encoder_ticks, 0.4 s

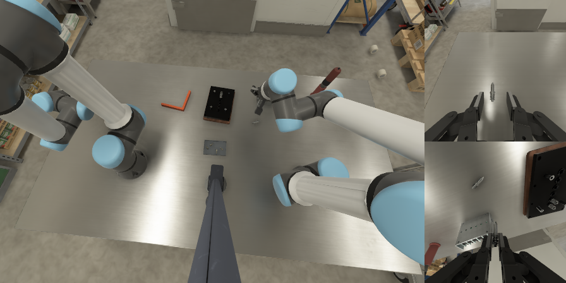R joints 24 -12 140 152 101 41, 400 -174 167, 45 0 -89, 29 95 14, 11. L joints -81 9 150 167 46 103, 412 699 66, 71 0 -71, 0 -100 0, 40. Camera -104 5 838, 36 4 -93, 10 -100 0
2319,1906,3638,3775,3199,2509,11,1129,2146,3753,3953,2567,3218,40

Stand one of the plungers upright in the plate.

2506,2092,3553,3911,3354,2575,0,1129,2145,3753,3953,2568,3219,40
